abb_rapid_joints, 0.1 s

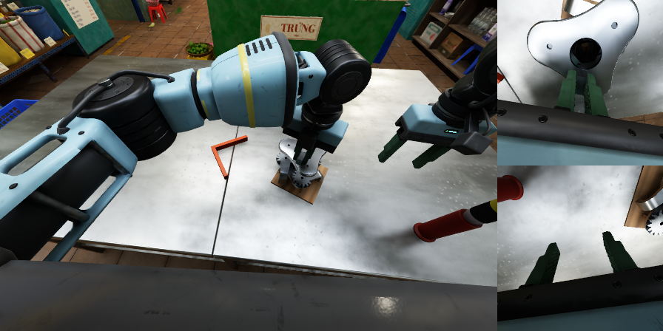R joints 114 64 -70 115 -88 103 -119, 462 -328 151, 0 0 -100, 19 98 0, 62. L joints 120 -7 -83 74 86 -97 -129, 484 -116 119, 1 0 -100, -49 -87 -1, 13. Torso joints 331. Base. Camera 211 3 461, 57 3 -82, 5 -100 0
T_ROB_R: MoveAbsJ [114.3,63.9,-70.2,114.7,-88.0,103.0,-118.6], vmax, fine, tool0;
T_ROB_R: g_MoveTo 62.3;
T_ROB_L: MoveAbsJ [120.0,-7.1,-82.9,74.1,85.7,-96.6,-128.5], vmax, fine, tool0;
T_ROB_L: g_MoveTo 13.0;
Set_torso [331.0];
Set_base [0.0,0.0,0.0];

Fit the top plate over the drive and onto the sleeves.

T_ROB_R: MoveAbsJ [114.3,63.9,-70.2,114.8,-88.0,103.0,-118.6], vmax, fine, tool0;
T_ROB_L: MoveAbsJ [120.0,-7.0,-82.7,74.4,85.5,-96.4,-128.4], vmax, fine, tool0;
T_ROB_L: g_MoveTo 0.4;
Set_base [0.0,0.2,0.0];
